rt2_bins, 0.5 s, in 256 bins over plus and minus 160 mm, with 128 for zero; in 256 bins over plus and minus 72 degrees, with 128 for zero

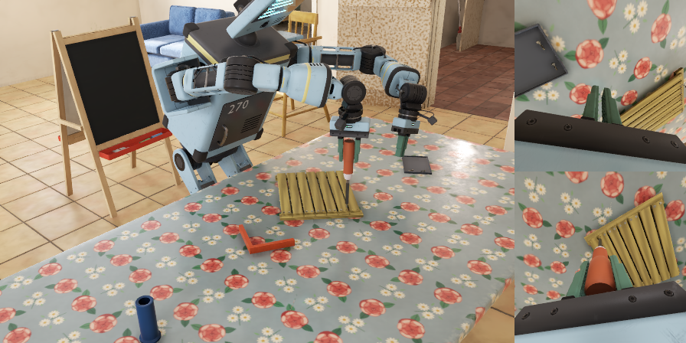R 604 -62 193, 0 0 -100, -86 -50 0, 34. L 589 263 95, 3 -30 -95, 1 -95 30, 8. Base. Camera 1413 -1212 810, -66 62 -43, 70 71 -4

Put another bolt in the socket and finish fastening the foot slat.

0 128 128 127 128 128 128 255 130 177 86 155 132 181 235 128 128 128
